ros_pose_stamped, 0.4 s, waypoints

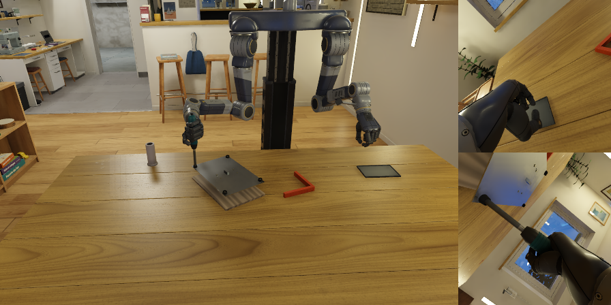R 496 -471 206, 82 -56 -9, 55 83 -13, 0, tips 35 64 103, 20 38 67, 5 37 67, -10 33 62, -22 32 59. L 403 261 113, 0 -1 -100, -99 -15 0, 2, tips 17 -34 106, 18 -59 108, 6 -43 74, -10 -40 66, -21 -39 59. Base. Camera 1568 -333 677, -90 3 -44, 4 100 -2
right_pose: {position: {x: 0.4957, y: -0.4710, z: 0.2063}, orientation: {x: 0.172, y: 0.719, z: -0.240, w: 0.629}}
right_gripper: {position: 0.0000}
right_thumb: {thumb_x: 0.0349, thumb_y: 0.0641, thumb_z: 0.1025}
right_index: {index_x: 0.0199, index_y: 0.0384, index_z: 0.0674}
right_middle: {middle_x: 0.0055, middle_y: 0.0372, middle_z: 0.0673}
right_ring: {ring_x: -0.0096, ring_y: 0.0333, ring_z: 0.0621}
right_little: {little_x: -0.0222, little_y: 0.0319, little_z: 0.0591}
left_pose: {position: {x: 0.4031, y: 0.2612, z: 0.1135}, orientation: {x: 0.757, y: -0.653, z: 0.002, w: 0.003}}
left_gripper: {position: 0.0020}
left_thumb: {thumb_x: 0.0175, thumb_y: -0.0343, thumb_z: 0.1063}
left_index: {index_x: 0.0182, index_y: -0.0593, index_z: 0.1076}
left_middle: {middle_x: 0.0063, middle_y: -0.0433, middle_z: 0.0740}
left_ring: {ring_x: -0.0101, ring_y: -0.0404, ring_z: 0.0656}
left_little: {little_x: -0.0215, little_y: -0.0393, little_z: 0.0593}
base: {forward: 0.0000, left: 0.0000, turn_left: 0.000}

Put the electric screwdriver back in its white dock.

right_pose: {position: {x: 0.4967, y: -0.4713, z: 0.2100}, orientation: {x: 0.173, y: 0.720, z: -0.239, w: 0.628}}
right_thumb: {thumb_x: 0.0344, thumb_y: 0.0651, thumb_z: 0.1019}
right_index: {index_x: 0.0209, index_y: 0.0444, index_z: 0.0574}
right_middle: {middle_x: 0.0061, middle_y: 0.0432, middle_z: 0.0583}
right_ring: {ring_x: -0.0104, ring_y: 0.0434, ring_z: 0.0543}
right_little: {little_x: -0.0218, little_y: 0.0402, little_z: 0.0490}
left_pose: {position: {x: 0.4032, y: 0.2610, z: 0.1135}, orientation: {x: 0.757, y: -0.653, z: 0.002, w: 0.003}}
left_gripper: {position: 0.0022}
left_thumb: {thumb_x: 0.0180, thumb_y: -0.0347, thumb_z: 0.1067}
left_index: {index_x: 0.0181, index_y: -0.0594, index_z: 0.1077}
left_middle: {middle_x: 0.0062, middle_y: -0.0434, middle_z: 0.0737}
left_ring: {ring_x: -0.0102, ring_y: -0.0406, ring_z: 0.0655}
left_little: {little_x: -0.0212, little_y: -0.0395, little_z: 0.0592}
base: {forward: -0.0001, left: 0.0002, turn_left: 0.000}
